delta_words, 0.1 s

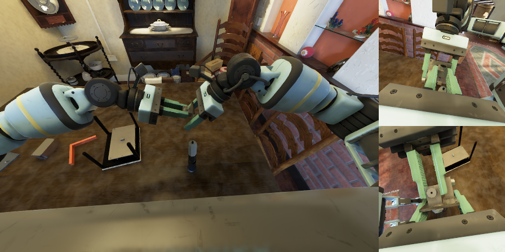R -5 308 289, -63 77 -4, -6 1 100, 58. L -18 266 283, 94 35 5, 5 0 -100, 21. Base. Camera 633, 0 77 64, 100 0 0

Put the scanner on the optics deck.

R open 16 L right 0 close 21
